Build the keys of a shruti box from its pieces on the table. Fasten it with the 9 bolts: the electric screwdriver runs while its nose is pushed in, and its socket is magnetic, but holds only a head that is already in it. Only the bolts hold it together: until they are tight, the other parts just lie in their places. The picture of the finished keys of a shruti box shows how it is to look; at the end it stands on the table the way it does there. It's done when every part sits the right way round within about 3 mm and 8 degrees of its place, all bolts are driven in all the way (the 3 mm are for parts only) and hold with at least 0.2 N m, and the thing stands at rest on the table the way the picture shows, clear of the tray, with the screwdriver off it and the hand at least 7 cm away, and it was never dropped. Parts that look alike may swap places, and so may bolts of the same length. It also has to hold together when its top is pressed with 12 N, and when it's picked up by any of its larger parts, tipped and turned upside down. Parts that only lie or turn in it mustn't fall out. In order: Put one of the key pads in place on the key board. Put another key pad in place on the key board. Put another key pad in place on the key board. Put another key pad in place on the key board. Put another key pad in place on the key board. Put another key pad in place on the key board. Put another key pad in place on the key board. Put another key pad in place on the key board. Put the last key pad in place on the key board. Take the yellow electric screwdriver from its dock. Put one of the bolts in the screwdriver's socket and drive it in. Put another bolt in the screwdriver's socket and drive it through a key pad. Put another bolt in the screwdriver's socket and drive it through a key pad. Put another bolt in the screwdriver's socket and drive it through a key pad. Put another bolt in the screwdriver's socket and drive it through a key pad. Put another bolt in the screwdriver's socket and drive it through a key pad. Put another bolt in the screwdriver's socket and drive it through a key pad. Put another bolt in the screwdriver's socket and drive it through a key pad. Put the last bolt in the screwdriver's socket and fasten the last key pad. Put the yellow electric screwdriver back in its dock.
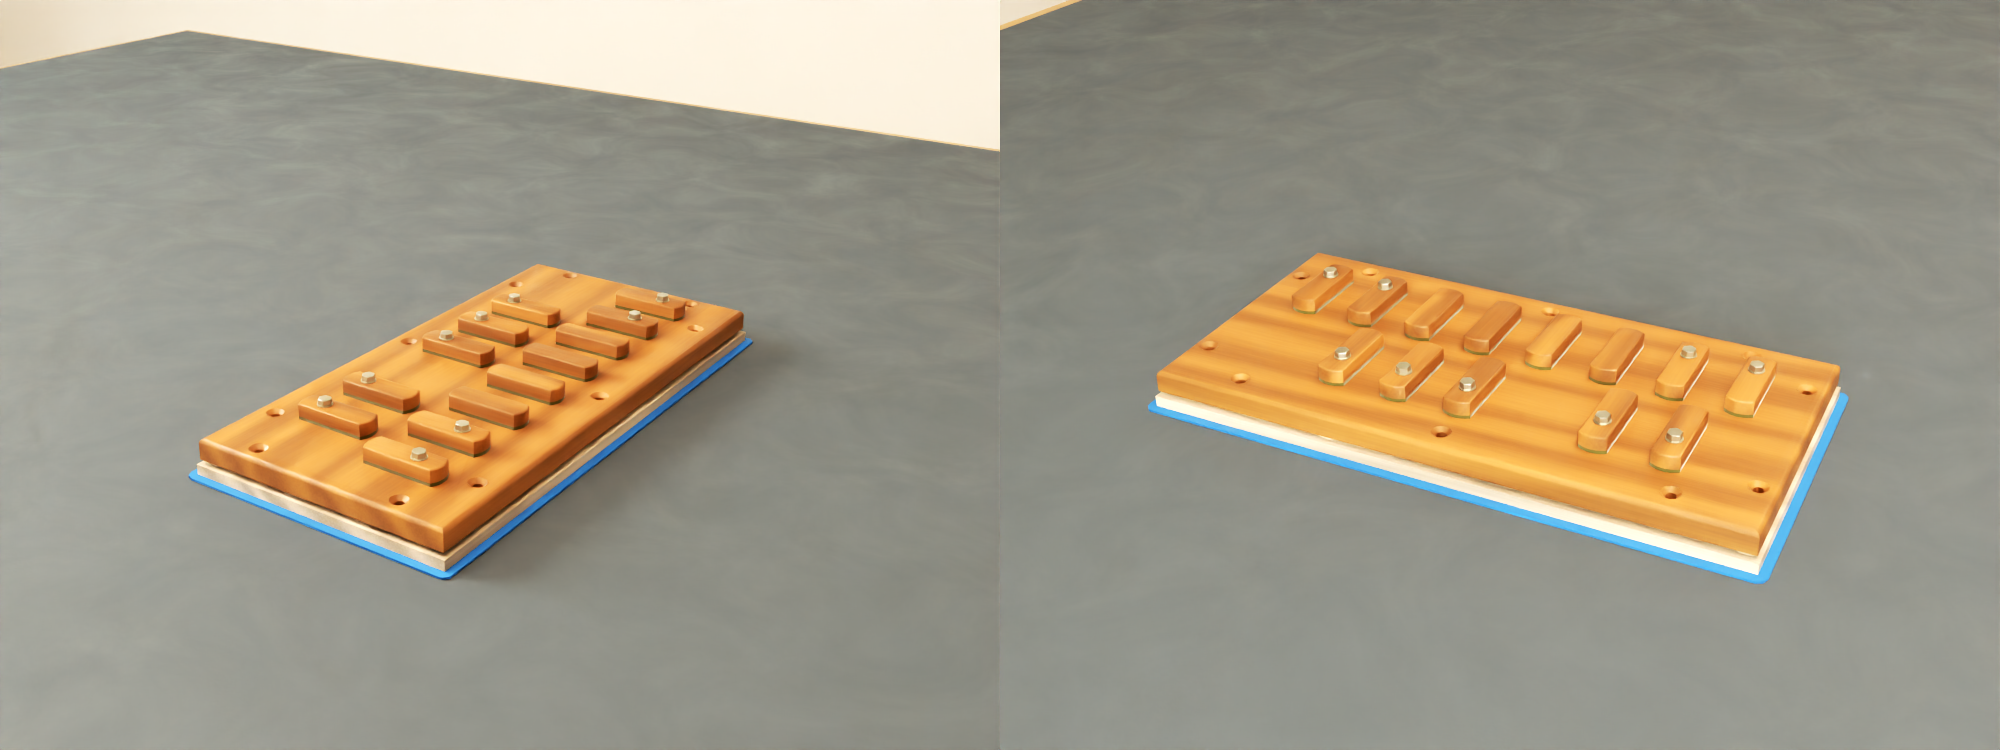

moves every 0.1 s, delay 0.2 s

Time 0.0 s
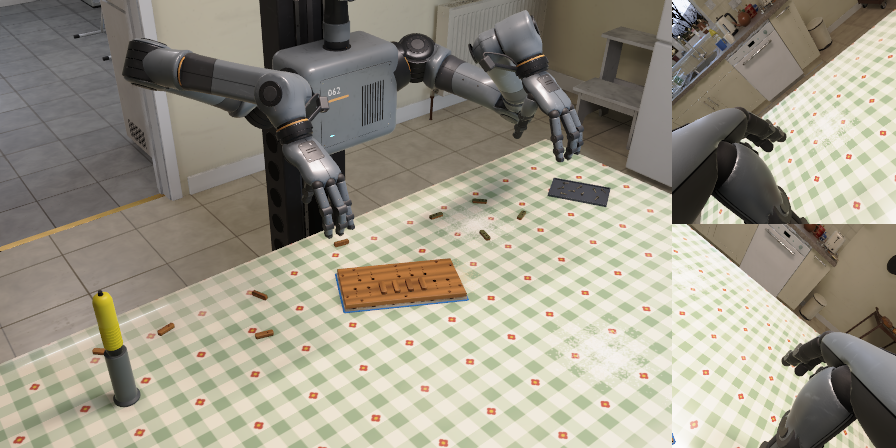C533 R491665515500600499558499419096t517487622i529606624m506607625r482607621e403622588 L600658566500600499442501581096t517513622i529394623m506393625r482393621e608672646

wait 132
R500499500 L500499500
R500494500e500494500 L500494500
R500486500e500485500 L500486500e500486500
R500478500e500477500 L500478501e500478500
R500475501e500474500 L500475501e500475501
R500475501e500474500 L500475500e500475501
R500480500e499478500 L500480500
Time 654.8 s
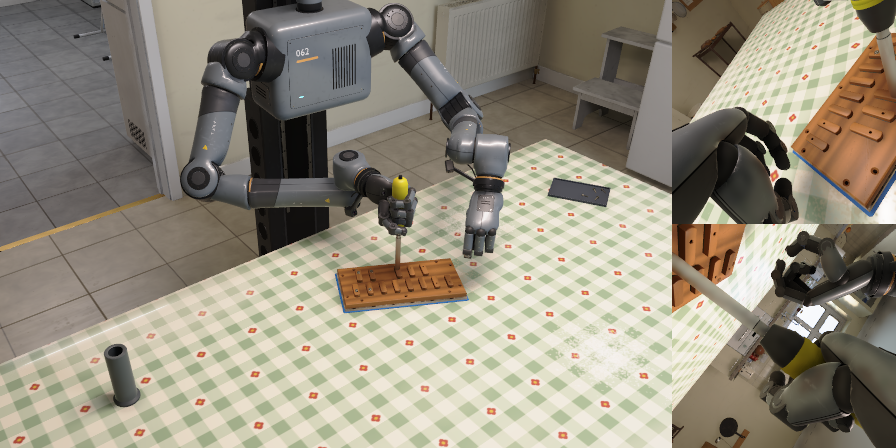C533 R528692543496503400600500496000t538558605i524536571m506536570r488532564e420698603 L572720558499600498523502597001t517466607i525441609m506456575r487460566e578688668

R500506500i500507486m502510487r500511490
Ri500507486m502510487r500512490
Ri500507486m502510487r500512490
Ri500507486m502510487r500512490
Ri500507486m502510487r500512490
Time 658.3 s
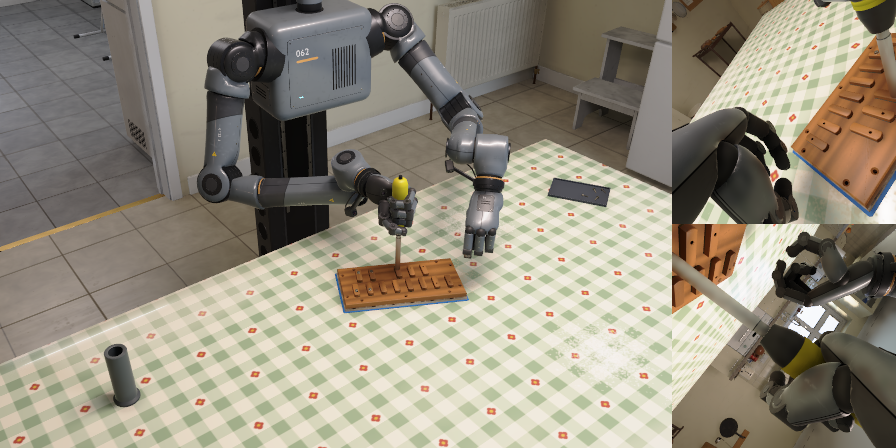C533 R528692543496503400600500496000t538558605i524536571m506536570r488532564e426709620 L572720558499600498523502597001t517466607i525441609m506456575r487460566e578689668

Ri500507485m502510487r500511490
Ri500507486m502510487r500511490
Ri500507486m502510487r500512490
Ri500507486m502510487r500512490
Ri500507485m502510487r500512490
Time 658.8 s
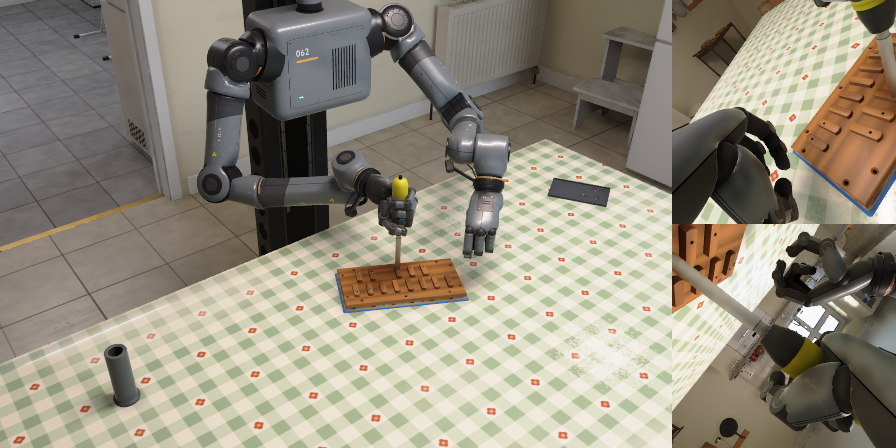C533 R528692543496503400600500496000t538558605i524536571m506536570r488532564e426709620 L572720558499600498523502597001t517466607i525441609m506456575r487460566e578689668

Ri500507485m502510487r500512490
Ri500507486m502510487r500512491
Ri500507486m502510487r500512491
R500503500i500507486m502510487r500512490 L503497503500497500500t500501500i500499500
R499500500i500507485m502510487r500511490 L509490509500491500500
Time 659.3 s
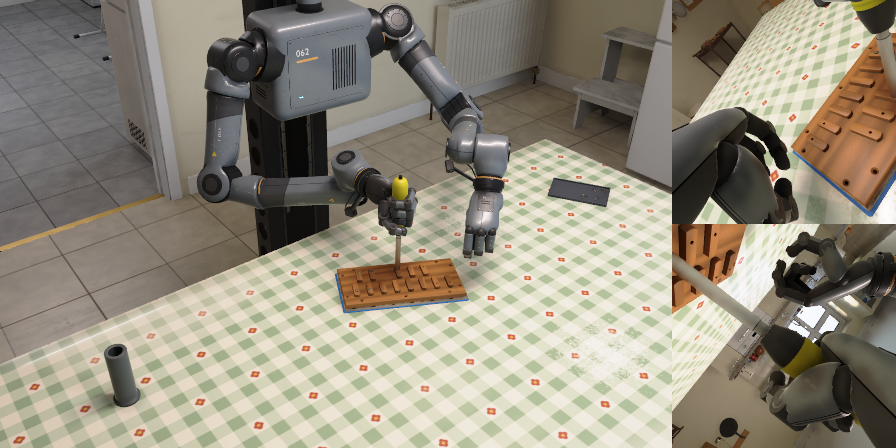C533 R528692543496503400600500496000t538558605i524537571m506536570r488532564e426709620 L572720558499600498523502597001t517466607i525441609m506456575r487460566e578689668

R499494501i499507485m502510487r500511490 L517487517500483500500t500502500i500498500
R499486501i499507486m502510487r500512490 L525489526500475500500
R500476501i499507486m502510487r500512491 L529492531500471500500t500502500i500498500
R500467501i500507486m502510487r500512491 L531492533500469500500
R500466500i499507486m502510487r500512490 L532492532501469500500t500502500i500498500
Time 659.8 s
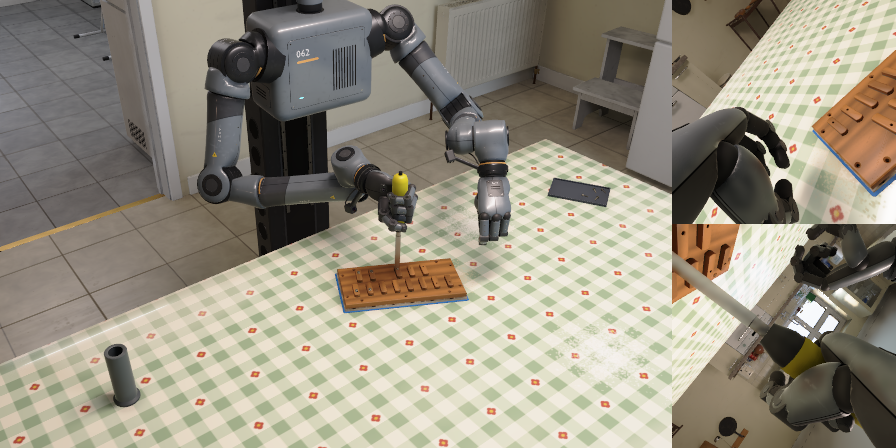C533 R527686543496502400600501496000t538558605i524536571m506536570r488532564e426709618 L582715568500600498488502599004t517468607i525439609m506456575r487460566e580693678

R500465500i499507486m502510487r500511490 L533492530501468500500
R501465500i499507486m502510487r500511490 L532493529501468500500t500502500
R503466502i499507486m502510487r500511490 L531494530501469500500i500499500e499503511
R506468504500499500500i499507486m502510487r500511490 L531495531501469499500t500502500i500499500
R510470506500498500500i499507486m502510487r500511490 L531497531501469499500
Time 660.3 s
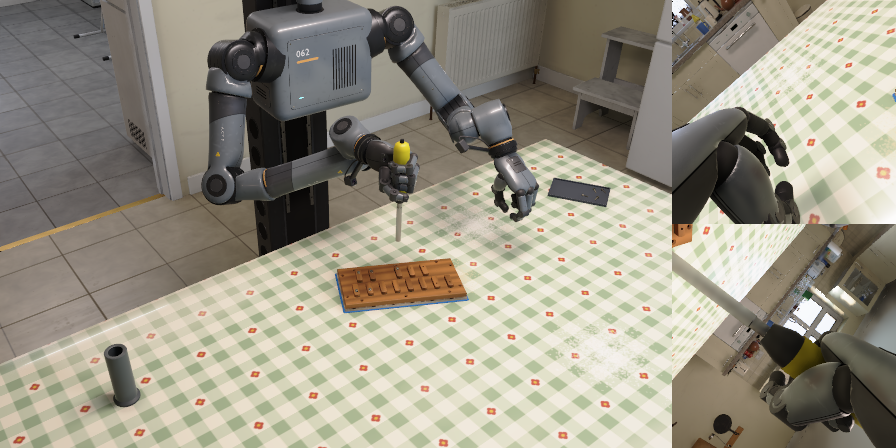C533 R528668543496502400600501496000t538558605i524536571m506536570r488532564e432705610 L598711586500600498435501576007t517470607i525437609m506456575r487460566e579696687

R514473508501498500500i499507486m502510487r500512490 L531499531500468500500i500499500
R518477509501498500500i499507486m502510487r500512490 L532501532500468500500t500501501
R521480510501497499500i499507486m502510487r500512490 L533504533501469500500i500499500
R522484510500497499500i499507486m502510487r500512490 L532505533501469500500e500501502
R523489510500497500500i499507486m502510487r500512490 L531507533501469500500
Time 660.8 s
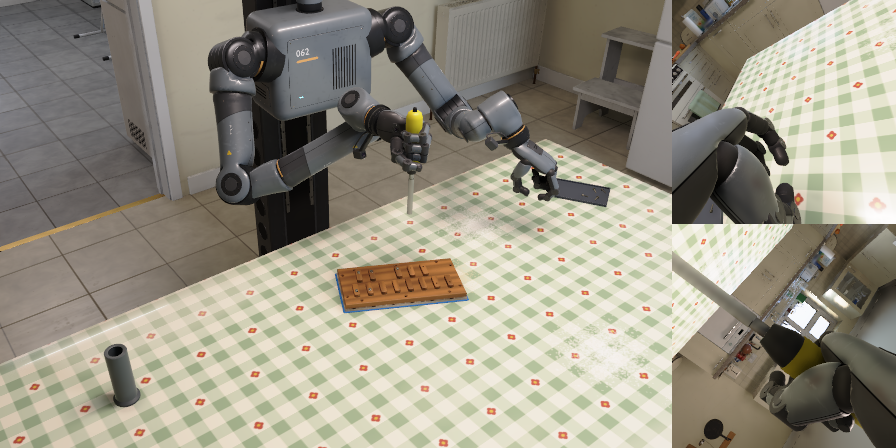C533 R536654547500502400600501500000t538558605i524536571m506536570r488532564e443701604 L614711603501600498404501527009t517472608i526436609m506456575r487460566e577699690

R523491510500497500500i499507486m502510487r500512490 L531508532501469500500
R523492511501497500500i499507486m502510487r500512490 L531510531501468500500t500501500i500499500
R522492511501496500500i499507486m502510487r500512490 L531512531501468500500
R522492511500496500500i499507486m502510487r500512490 L531513532501469500500
R522492511500497500500i499507486m502510487r500512490 L531513532501469500500e504496495
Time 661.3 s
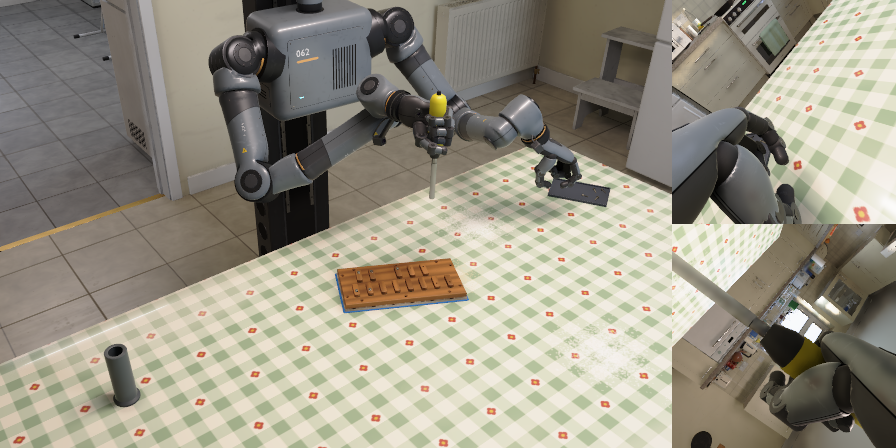C533 R549649552506502400600501506000t538558605i524536571m506536570r488532564e453698601 L630715619501600499405501469010t517472608i526435609m506456575r487460566e576699689

R522491512501497500500i499507486m502510487r500512490e517490494 L531514532501469500500
R522491511501496500500i499507486m502510487r500512490e513485488 L531513532500469499500e500496485
R522492511500496500500i499507486m502510487r500512490e511484487 L530514531500469499500e497496479
R522492511500497500500i499507486m502510487r500512490e513485490 L529518529501470500500
R523492511501497500500i499507486m502510487r500512490e514483490 L524521524501475500500
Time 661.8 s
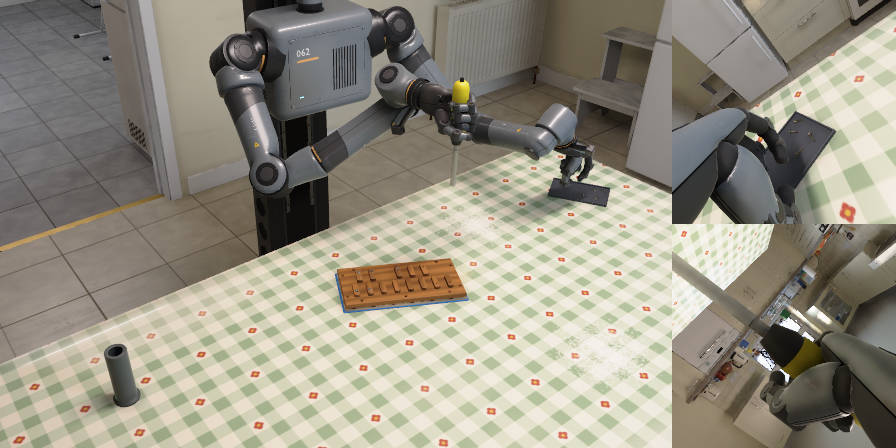C533 R562645558512501401599501512000t538558605i524536571m506536570r488532564e461692597 L647723636501600500438500421011t517473608i526435609m506456575r487460566e577697683

R524492513501496500500i499507486m502510487r500512490e513480487 L514524515500486499500
R522492512500496500500i499507486m502510487r500512490e512479486 L505521506500495499500
R520492510500497500500i499507485m502510487r500512490e512481490 L500511501
R516493507501497500500i499507485m502510487r500512490
R508496504i499507486m502510487r500512490 L499500500500500500500
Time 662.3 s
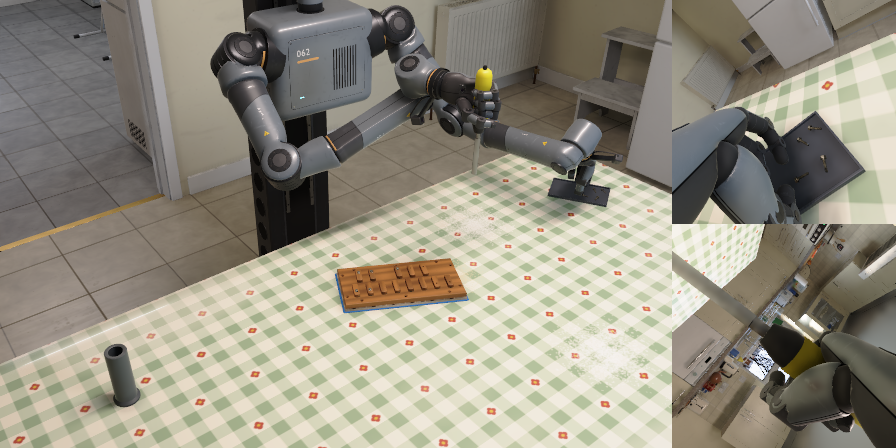C533 R574641564517500401599502517000t538558605i524536571m506536570r488532564e469682591 L654733642501600501459501409011t517473608i526435609m506456575r487460566e578695679

Ri499507486m502510487r500512490
Ri499507486m502510487r500512490
Ri499507486m502510487r500512490
Ri499507486m502510487r500512490
Ri499507486m502510487r500512490
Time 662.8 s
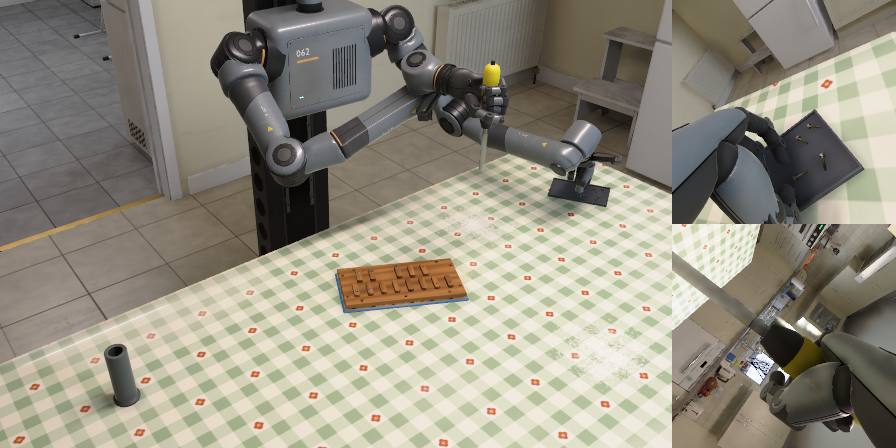C533 R576641565519501402598501519000t538558605i524536571m506536570r488532564e470681591 L653733642501600501459501409011t517473608i526435609m506456575r487460566e578694679

Ri499507486m502510487r500512490
Ri499507486m502510487r500512490
Ri499507486m502510487r500512491
Ri499507486m502510487r500512491
Ri499507486m502510487r500512490
Ri499507486m502510487r500511490
Ri499507486m502510487r500511490
Ri499507486m502510487r500511490
Ri499507486m502510487r500511490
Ri499507486m502510487r500512490
Ri499507486m502510487r500512490
Ri499507486m502510487r500512490
Ri499507486m502510487r500512490
Ri499507486m502510487r500512490
Ri499507486m502510487r500512490
Ri499507486m502510487r500512490
Ri499507486m502510487r500512490
Ri499507486m502510487r500512490
Ri499507486m502510487r500512490
Ri499507486m502510487r500512490
Ri499507486m502510487r500512490
Ri499507486m502510487r500512490
Ri499507486m502510487r500512490
Ri499507486m502510487r500512490
Ri499508486m502510487r500512490
Ri499508486m502510487r500512490
Ri499507486m502510487r500512490
Ri499507486m502510487r500512490
Ri499507486m502510487r500512490
Ri499508486m502510487r500512490
Ri499508486m502510487r500512490
Ri499507486m502510487r500512490
Ri499507486m502510487r500512490
Ri499507486m502510487r500512490
Ri499508486m502510487r500512490
Ri499508486m502510487r500512490 L501500500t500497500i500503500
Ri499508486m502510487r500512490 L506502499t500495500i500505500
Ri499507486m502510487r500512491 L510504498
Ri499507486m502510487r500512491 L507503499i500505500
Ri499507486m502510487r500512490
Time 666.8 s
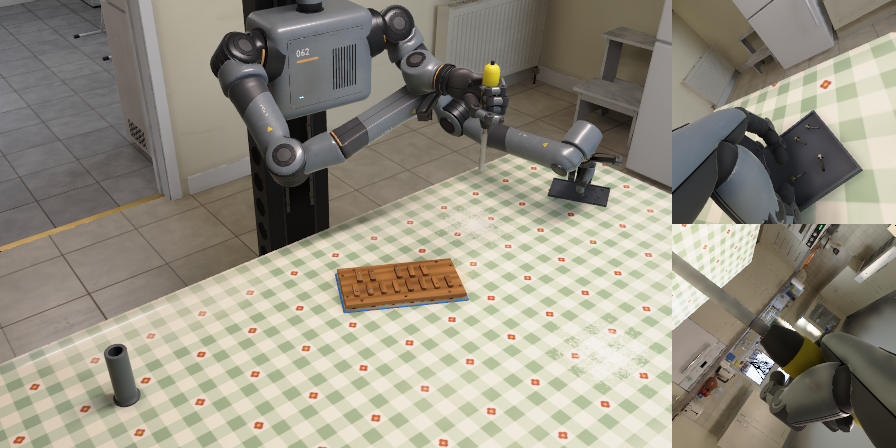C533 R576641565519501402598501519000t538558605i524536571m506536570r488532564e470681591 L655734642501600501459501409006t517470608i525438609m506456575r487460566e579693678

Ri499508486m502510487r500511490 Lt500499500
Ri499508486m502510487r500511490 Lt500498500
Ri499508486m502510487r500511490 Lt500500499i500502499
Ri499507486m502510487r500511490 Lt501494497i500507497m500500498r500499498
Ri499507486m502510487r500512490 L500501500t501490495i499511494m500500497r500500497
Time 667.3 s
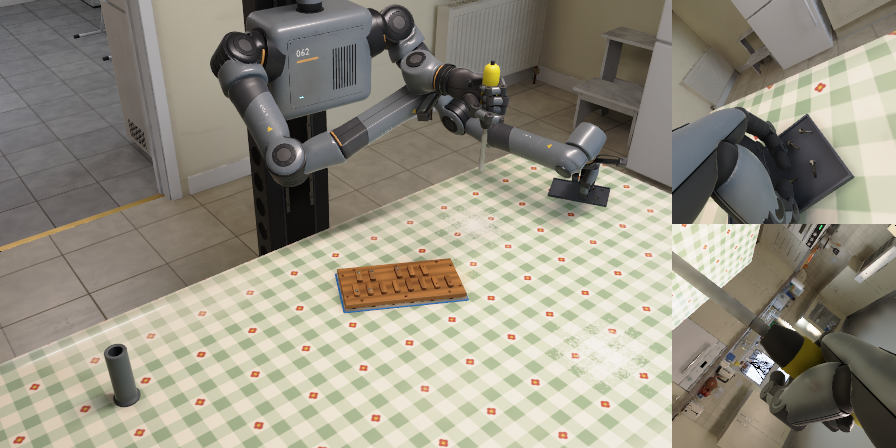C533 R576641565519501402598501519000t538558605i524537571m506536570r488532564e470681591 L656734642501600501459501409001t517467608i525442609m506456575r487460566e579692678

Ri499508486m502510487r500512490 L500503500t500499501i500498501m500500501r500500501
Ri499508486m502510487r500512490 L499504499t499503502m500500502r500500502
Ri499508486m502510487r500512490 L500504500
Ri499508486m502510487r500512490 L500504500
Ri499508486m502510487r500512490 L500504500
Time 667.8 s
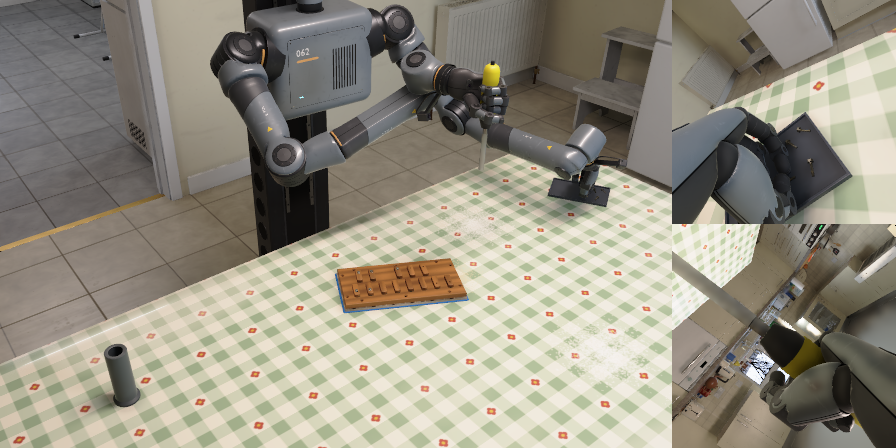C533 R576641565519501402598501519000t538558605i524536571m506536570r488532564e470681591 L656736641501600501459501409000t517464607i525443608m506456575r487460566e579693677

Ri499508486m502510487r500512490 L499504500
Ri499508486m502510487r500512490 L500504500
Ri499508486m502510487r500512490 L500499500
Ri499508486m502510487r500512490
Ri499508486m502510487r500512490
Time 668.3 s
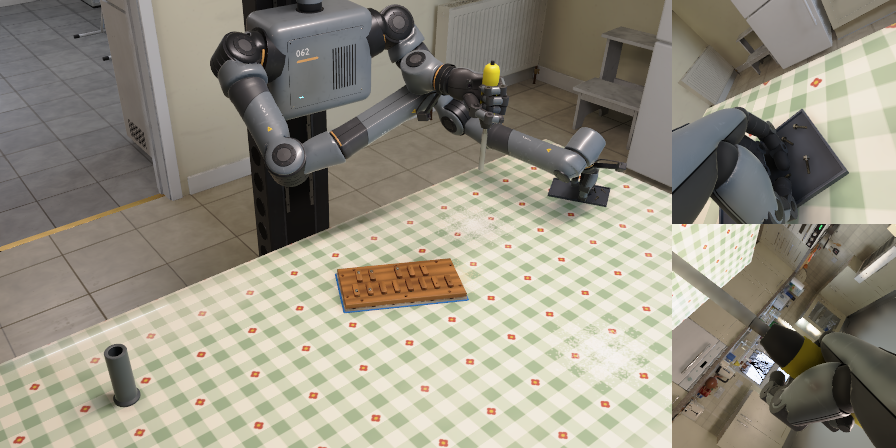C533 R576640565519501402598501519000t538558605i524536571m506536570r488532564e470681591 L657737641501600501459501409000t517465607i525442608m506456575r487460567e579693677

Ri499508486m502510487r500512490
Ri499508486m502510487r500512490
Ri499508486m502510487r500512490
Ri499508486m502510487r500512490
Ri499508486m502510487r500512490
Ri499508486m502510487r500512490
Ri499508486m502510487r500512490
Ri499508486m502510487r500512490
Ri499508486m502510487r500512490
Ri499508486m502510487r500512490
Ri499508486m502510487r500512490
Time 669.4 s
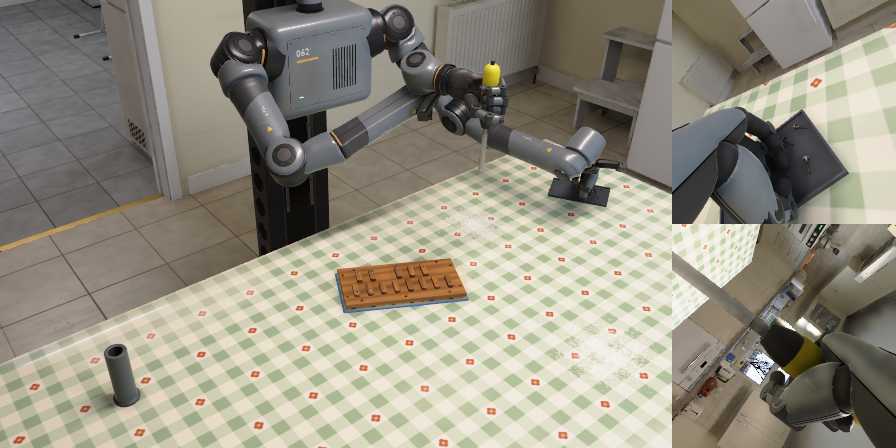C533 R576641565519501402598501519000t538558605i524536571m506536570r488532564e470681591 L657737641501600501459501409000t517465607i525442609m506456575r487460567e579692677

Ri499508486m502510487r500512490
Ri499508486m502510487r500512490 L499500501
Ri499508486m502510487r500512490
Ri499508486m502510487r500512490 L499500501
Ri499508486m502510487r500512490 L499502500
Ri499508486m502510487r500512490 L499503500t500498500i500501500
Ri499508486m502510487r500512490 Lt501495499i500503499m500500498r500500499
Ri499508486m502510487r500512490 Lt501493497i499506497m500500497r500500497
Ri499508486m502510487r500512490 Lt501493497i499506497
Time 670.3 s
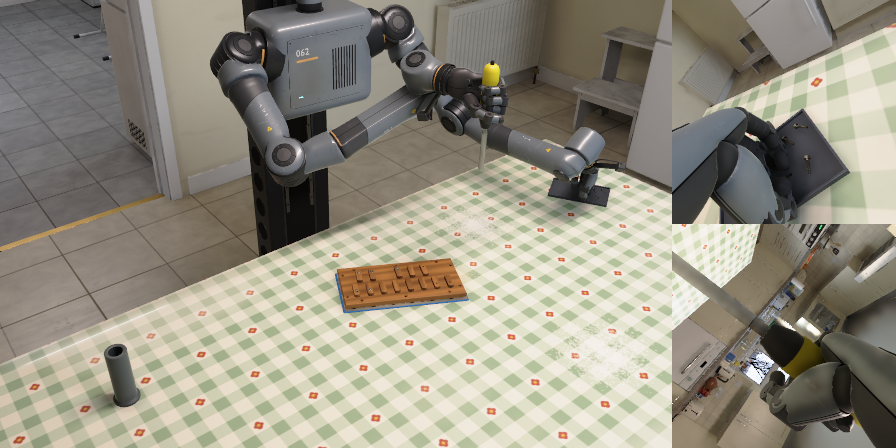C533 R576640565519501402598501519000t538558605i524536571m506536570r488532564e470681591 L656737642501600501459501409000t517464607i525443608m506456575r487460567e579693677

Ri499508486m502510487r500512490 Li500505498m500500497r500500497
Ri499508486m502510487r500512490 Lt501496499m500500497r500500497
Ri499508486m502510487r500512490 Lt500499501i500501500m500500497r500500497
Ri499508486m502510487r500512490 Lm500500497r500500497
Ri499508486m502510487r500512490 Lm500500497r500499498
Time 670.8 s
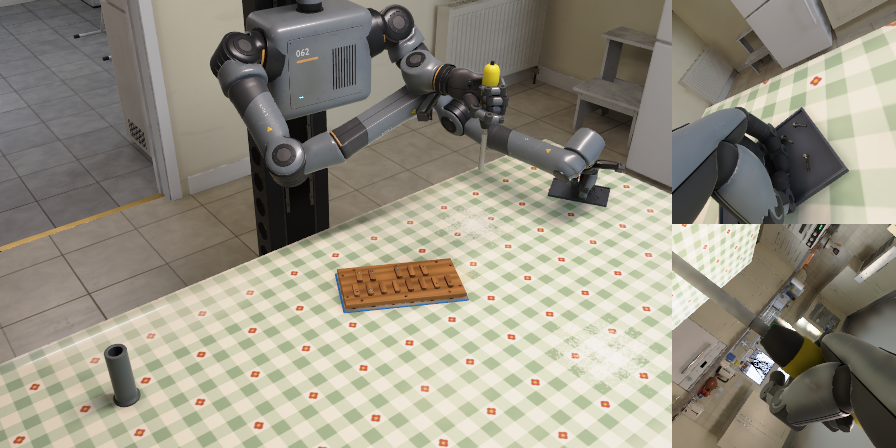C533 R576641565519501402598501519000t538558605i524536571m506536570r488532564e470681591 L656738641501600501459501409000t518459605i525447607m506456570r487459562e579693677

Ri499508486m502510487r500512490 Lm500500499
Ri499508486m502510487r500512490 L500501501r500499500
Ri499508486m502510487r500512490 L500499501r500500501
Ri499508486m502510487r500512491 L500497501m500500501
Ri499508486m502510488r500512491 L500495501i500502499
Ri499508486m502510487r500512490 L500493500
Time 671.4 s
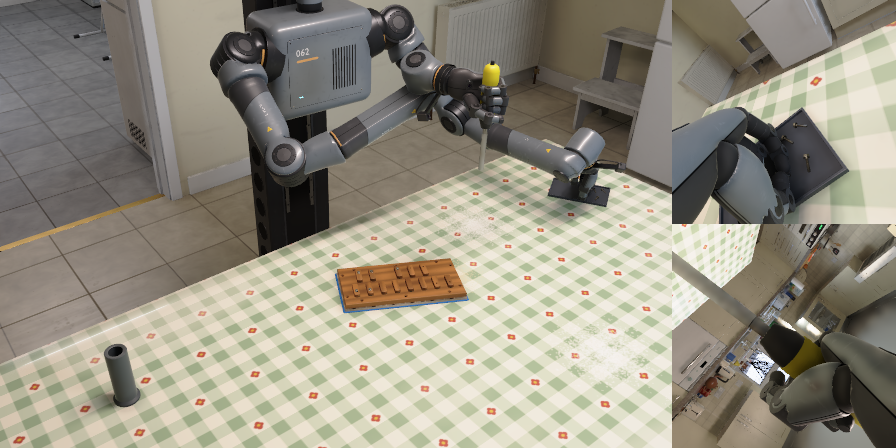C533 R576641565519501402598501519000t538558605i524536571m506536570r488532564e470681591 L656737642501600501459501409000t517459606i525447607m506456568r487459561e579693677

Ri499507486m502510487r500511490 L500490500
Ri499507486m502510487r500511490 L500488500t501498500
Ri499508486m502510487r500511490 L500488501
Ri499508486m502510487r500511490 L500490501
Ri499508486m502510487r500511490 L500494501
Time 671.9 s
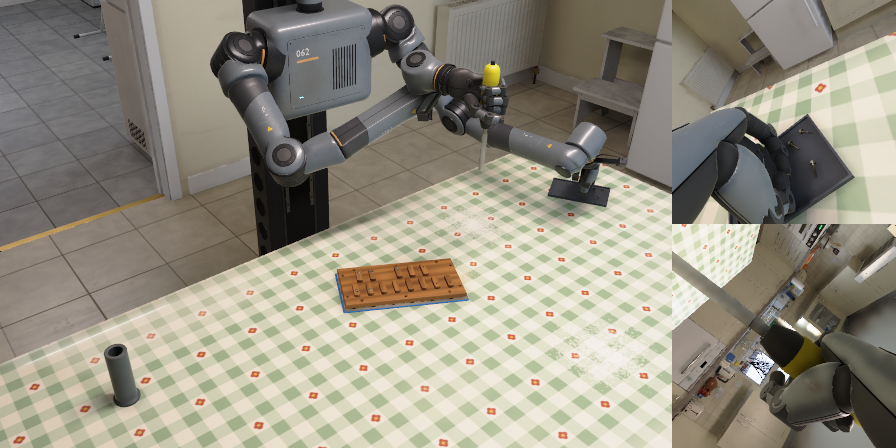C533 R576641565519501402598501519000t538558605i524536571m506536570r488532564e470681591 L656733642501600501459501409000t518459606i525447608m506456569r487459561e580692678

Ri499508486m502510487r500512490 Li500503499
Ri499508486m502510487r500512490
Ri499508486m502510487r500512490
Ri499508486m502510487r500512490 Lt500498499
Ri499508486m502510487r500512490 Li500503498
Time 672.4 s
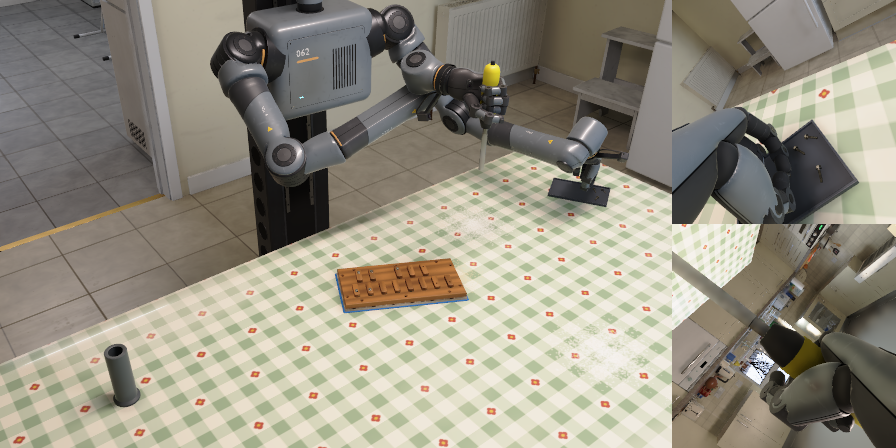C533 R576641565519501402598501519000t538558605i524537571m506536570r488532564e470681591 L656731642501600501459501409000t518459607i524447608m506456569r487459561e580692678

Ri499508486m502510487r500512490
Ri499508486m502510487r500512490
Ri499508486m502510487r500512490
Ri499508486m502510487r500512490
Ri499508486m502510487r500512490
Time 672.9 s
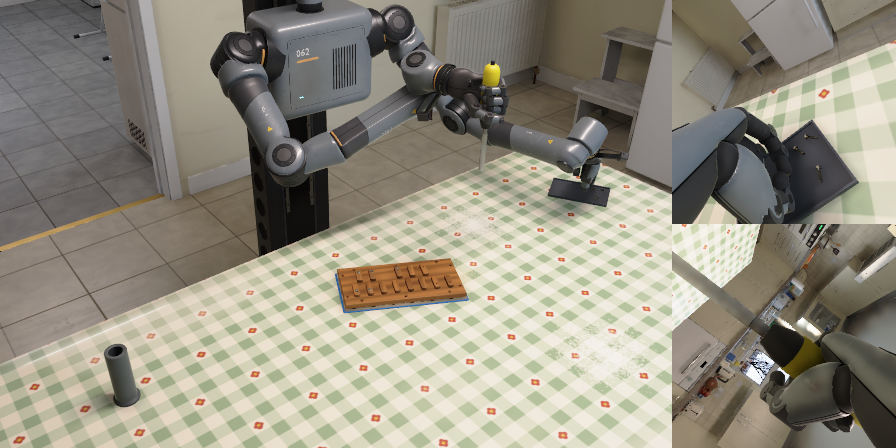C533 R576641565519501402598501519000t538558605i524537571m506536570r488532564e470681591 L657731642501600501459501409000t517459606i524447608m506456569r487459561e580692678

Ri499508486m502510487r500512490
Ri499508486m502510487r500512490
Ri499508486m502510487r500512490
Ri499508486m502510487r500512490
Ri499508486m502510487r500512490
Ri499508486m502510487r500512490
Ri499508486m502510487r500512490
Ri499508486m502510487r500512490
Ri499508486m502510487r500512490
Ri499508486m502510487r500512490
Ri499508486m502510487r500512490
Ri499508486m502510487r500512490 Lt501498500
Ri499508486m502510487r500512490
Ri499508486m502510487r500512490
Ri499508486m502510487r500512490
Ri499508486m502510487r500512490
Ri499508486m502510487r500512490
Ri499508486m502510487r500512490
Ri499508486m502510487r500512490
Ri499508486m502510487r500512490
Ri499508486m502510487r500512490
Ri499508486m502510487r500512490
Ri499507486m502510487r500512490
Ri499507486m502510487r500512490
Ri499508486m502510487r500512490
Ri499508486m502510487r500512490 Li500504497
Ri499508486m502510487r500512490
Ri499508486m502510487r500512490
Ri499508486m502510487r500512490
Ri499508486m502510487r500512490
Ri499508486m502510487r500512490
Ri499508486m502510487r500512490
Ri499508486m502510487r500512490
Ri499508486m502510487r500512490
Ri499508486m502510487r500512490
Ri499508486m502510487r500512490
Ri499508486m502510487r500512490
Ri499508486m502510487r500512490
Ri499508486m502510487r500512490 L501494500500502500500
Ri499507486m502510487r500512490 L504483499500505500500
Ri499507486m502510487r500512490 L508478500500512500500
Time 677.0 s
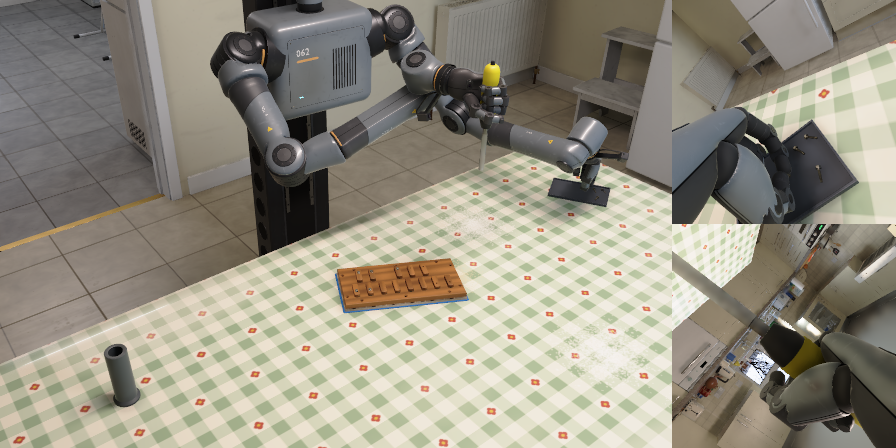C533 R576641565519501402598501519000t538558605i524537571m506536570r488532564e470681591 L657731642501600501459501409000t517459607i524447608m506456569r487459561e580692678

Ri499508486m502510487r500512490 L511480502500521500500
Ri499508486m502510487r500512491 L501489508500526500500
Ri499508486m502510487r500512491 L482498517500526500500
Ri499508486m502510487r500512490 L467507523500524500500e477528555
Ri499507486m502510487r500511490 L462511524499520500500
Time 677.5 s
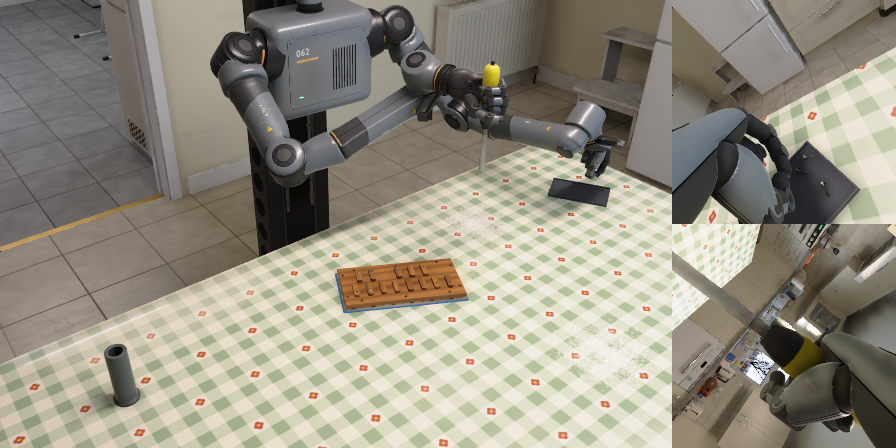C533 R577641565519501402598501519000t538558605i524537571m506536570r488532564e470681591 L659722644501600501432501427000t517459607i524447608m506456569r487459561e579697690

Ri499507486m502510487r500511490 L469518519500514500500
Ri499508486m502510487r500511490 L483527510500507500500
Ri499508486m502510487r500511490 L494528503500503501500
Ri499508486m502510487r500512490 L499521501
Ri499508486m502510487r500512490 L500512501t501499500i500502499
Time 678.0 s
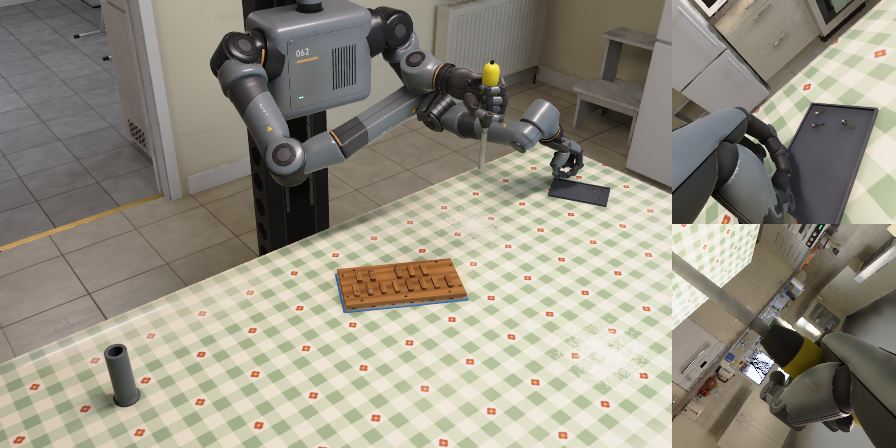C533 R576640565519501402598501519000t538558605i524536571m506536570r488532564e470681591 L645732654502600500414502448000t517459607i524447608m506456569r487459561e568705708

Ri499508486m502510487r500512490 Lt500501500i500500501
Ri499508486m502510487r500511490 Li500499500
Ri499508486m502510487r500511490 L499500500t500502500i500498500
Ri499508486m502510487r500512490 Lt500503500i500497500
Ri499508486m502510487r500512490 Lt500505500i500495500m500500501r500500501
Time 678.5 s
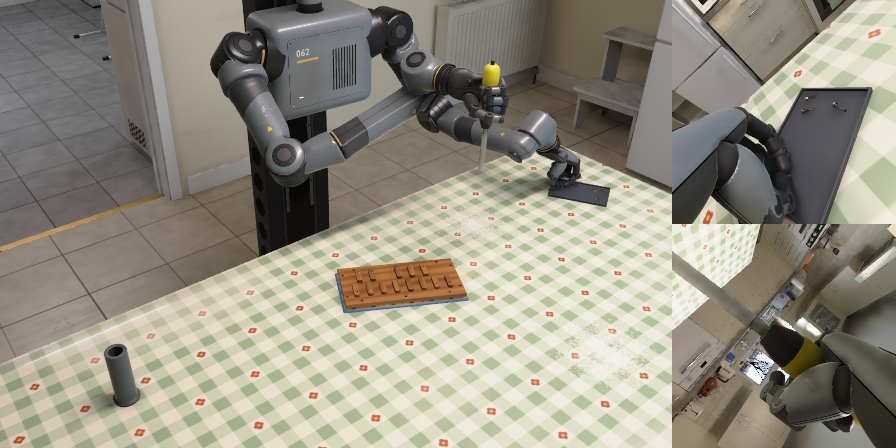C533 R576641565519501402598501519000t538558605i524537571m506536570r488532564e470681591 L645736654501600500414501449000t517459607i525447609m506456569r487459561e567706709

Ri499508486m502510487r500512490 Lt500506500i500495500m500500504r500501503
Ri499508486m502510487r500512490 Lm500500505r500501504
Ri499508486m502510487r500512490 Lt500503500r500501504
Ri499508486m502510487r500512490 Li500499500m500500503r500500503
Ri499508486m502510487r500512490 L500498500t500501501
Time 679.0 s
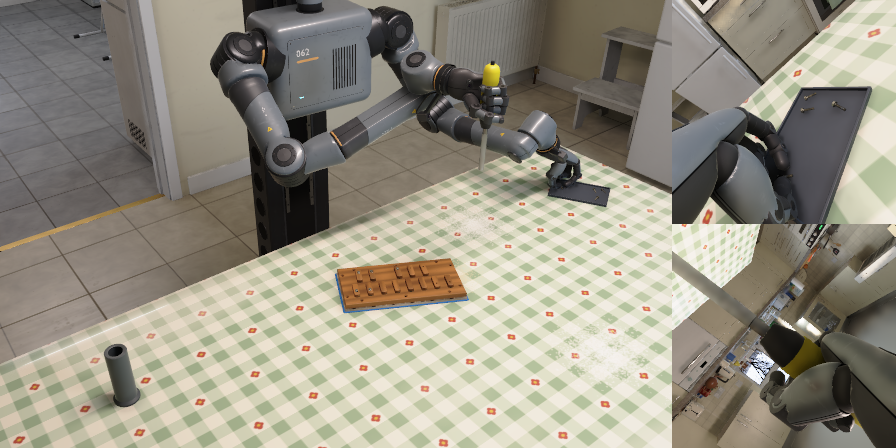C533 R576641565519501402598501519000t538558605i524537571m506536570r488532564e470681591 L644737654501600500414501449001t517466607i525441609m506456573r487460564e567706709

Ri499508486m502510487r500512490 L500495500t500501501
Ri499508486m502510487r500512490 L500492500
Ri499508486m502510487r500512490 L500491501
Ri499508486m502510487r500512490 L499492501
Ri499508486m502510487r500512490
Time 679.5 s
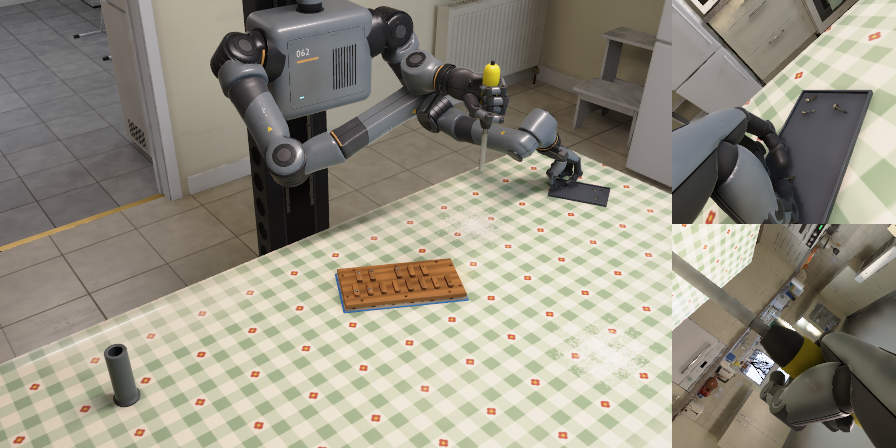C533 R576641565519501402598501519000t538558605i524537571m506536570r488532564e470681591 L645734654501600500414501449003t517467608i525440609m506456575r487460566e568705708

Ri499508486m502510487r500512490
Ri499508486m502510487r500512490
Ri499508486m502510487r500512490
Ri499508486m502510487r500512490
Ri499508486m502510487r500512490 L500499500
Ri499508486m502510487r500512490
Ri499508486m502510487r500512491
Ri499508486m502510487r500512491
Ri499507486m502510487r500512490
Ri499507486m502510487r500511490
Ri499507486m502510487r500511490
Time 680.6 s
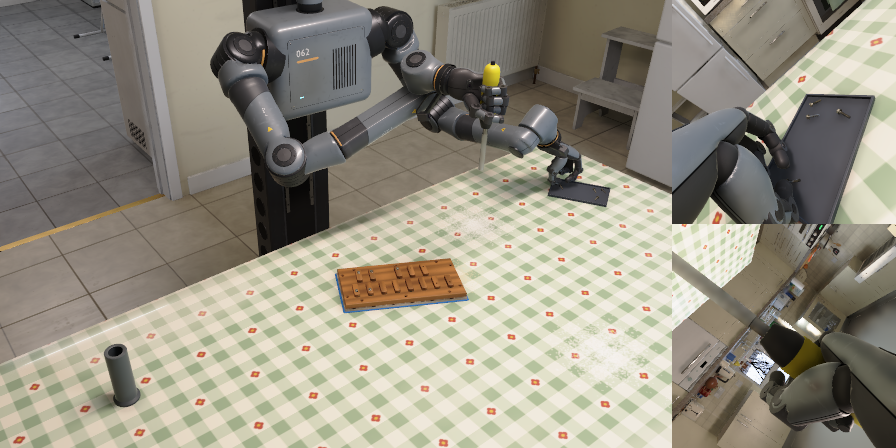C533 R576641565519501402598501519000t538558605i524537571m506536570r488532564e470681591 L644733654501600500414501449003t517467608i525440609m506456575r487460566e568705708

Ri499508486m502510487r500511490
Ri499508486m502510487r500511490
Ri499508486m502510487r500512490
Ri499508486m502510487r500512490
Ri499508486m502510487r500512490
Ri499508486m502510487r500512490
Ri499508486m502510487r500512490
Ri499508486m502510487r500512490
Ri499508486m502510487r500512490
Ri499508486m502510487r500512490
Ri499508486m502510487r500512490
Ri499507486m502510487r500512490
Ri499507486m502510487r500512490
Ri499508486m502510487r500512490
Ri499508486m502510487r500512490
Ri499508486m502510487r500512490
Ri499508486m502510487r500512490
Ri499508486m502510487r500512490
Ri499508486m502510487r500512490
Ri499508486m502510487r500512490
Ri499508486m502510487r500512490
Ri499508486m502510487r500512490
Ri499508486m502510487r500512490
Ri499508486m502510487r500512490
Ri499508486m502510487r500512490 L500498500500501500500
Ri499508486m502510487r500512490 L500493500500507500500
Ri499508486m502510487r500512490 L500489499500515500500e503496517
Ri499508486m502510487r500512490 L499492500500524500500
Ri499507486m502510487r500512490 L499497500500530500500
Ri499507486m502510487r500512490 L500499500499532500500
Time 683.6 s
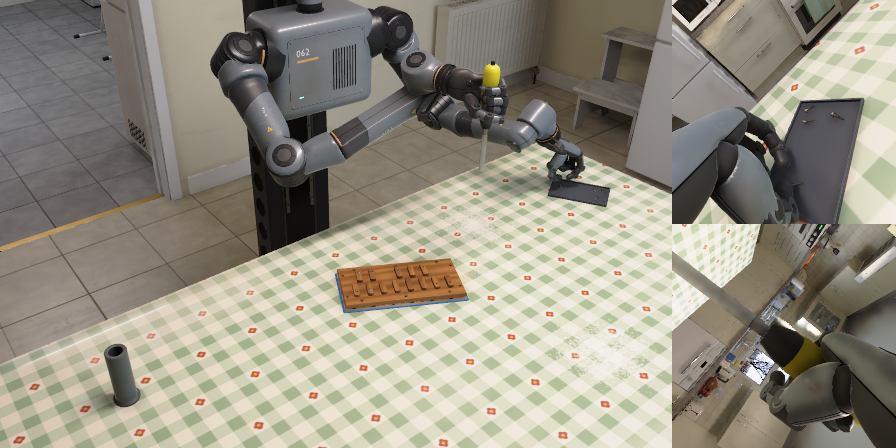C533 R576641565519501402598501519000t538558605i524537571m506536570r488532564e470681591 L645730654501600500405501468003t517467608i525440609m506456575r487460566e569704715

Ri499508486m502510487r500512490 L501499500499532500500
Ri499508486m502510487r500512490 L501499500500532500500
Ri499508486m502510487r500512490 L500500499500532500500t500499500e504485528
Ri499508486m502510487r500512490 L500500499499532500500i500501500
Ri499508486m502510487r500512490 L500499500499533500500
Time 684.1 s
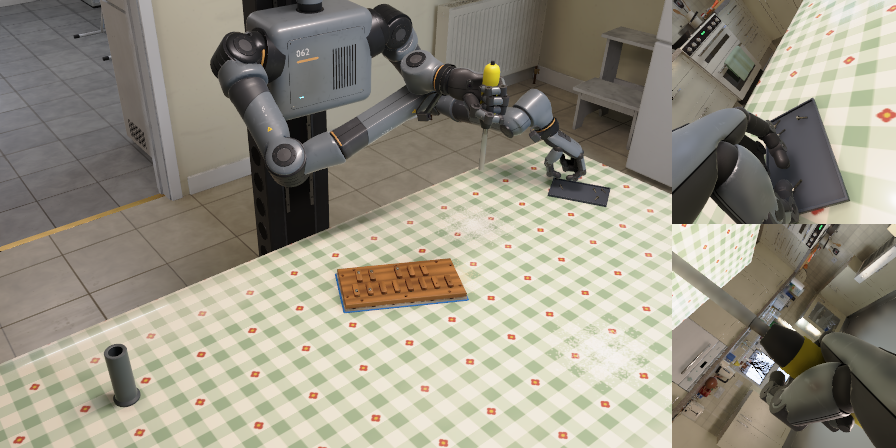C533 R576641565519501402598501519000t538558605i524537571m506536570r488532564e470681591 L646730654501600500404501527003t517467608i525440609m506456575r487460566e569699730

Ri499508486m502510487r500512490 L500499500499533500500
Ri499508486m502510487r500512490 L501499500499532500500
Ri499508486m502510487r500512490 L501499499499532500500
Ri499508486m502510487r500512490 L501499499499532501500
Ri499508486m502510487r500512490 L500499500499532501500
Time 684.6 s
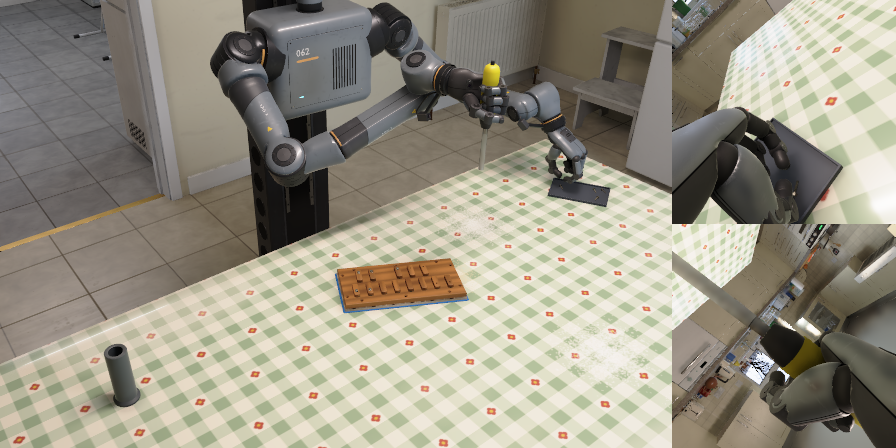C533 R576641565519501402598501519000t538558605i524537571m506536570r488532564e470681591 L647730653501600499437501577001t517467608i525441609m506456575r487460566e574689740

Ri499508486m502510487r500512490 L501499500499532500500
Ri499508486m502510487r500512490 L501500499500532500500
Ri499508486m502510487r500512490 L501500499500533501500
Ri499508486m502510487r500512490 L500499499500533501500
Ri499508486m502510487r500512490 L500499499500532500500
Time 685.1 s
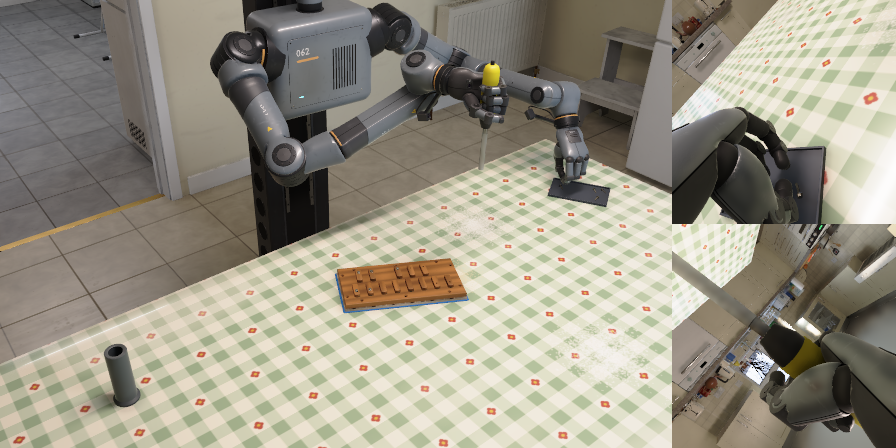C533 R576641565519501402598501519000t538558605i524537571m506536570r488532564e470681591 L648730652500600499492501600001t517467608i525441609m506456575r487460566e584680738

Ri499508486m502510487r500512490 L501499500500532500500t500499500
Ri499507486m502510487r500512490 L501499500500533501500
Ri499507486m502510487r500512490 L500499499500533501500
Ri499508486m502510487r500512490 L500499498500532500500
Ri499508486m502510487r500512490 L500499499500532500500i500501500
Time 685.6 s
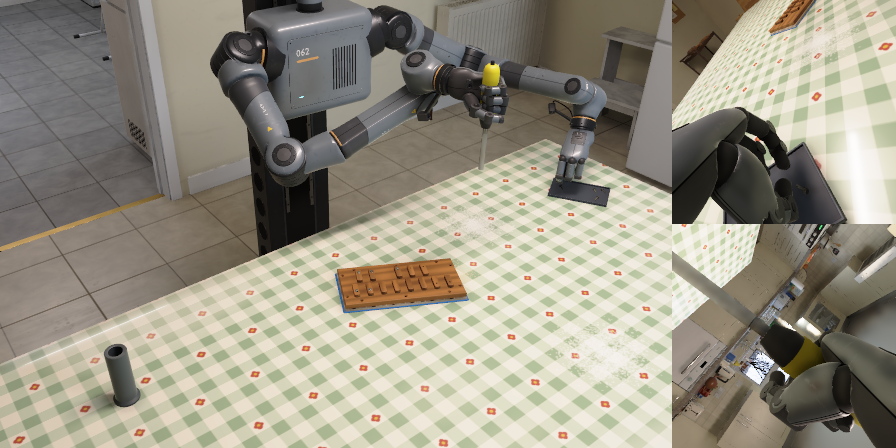C533 R576641565519501402598501519000t538558605i524536571m506536570r488532564e470681591 L649730650498600499550502586001t517466608i525441609m506456575r487460566e593676724

Ri499508486m502510487r500512490 L500500499500530500500
Ri499508486m502510487r500512490 L500506499500524500500
Ri499508486m502510487r500512490 L500510499501516500500
Ri499508486m502510487r500512490 L500507500501508500500
Ri499508486m502510487r500512490 L500501500500502499500
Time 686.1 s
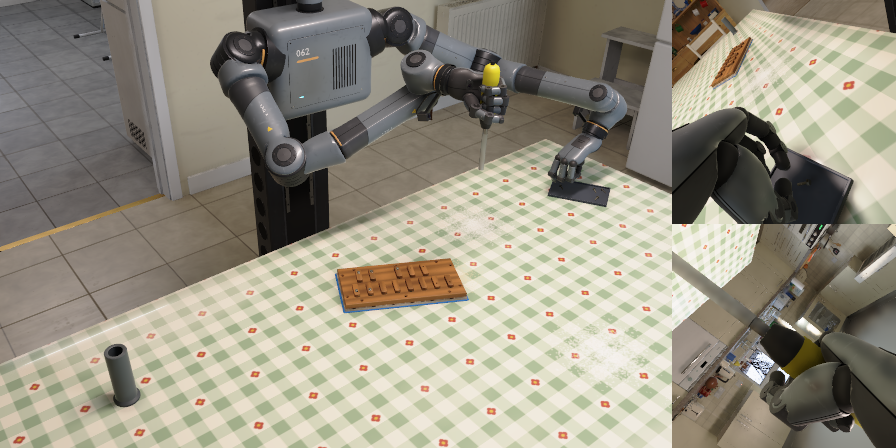C533 R576641565519501402598501519000t538558605i524537571m506536570r488532564e470681591 L648732649498600499585502553000t517466608i525442609m506456575r487460566e598673709

Ri499508486m502510487r500512490
Ri499508486m502510487r500512490
Ri499508486m502510487r500512490
Ri499508486m502510487r500512490
Ri499508486m502510487r500512490
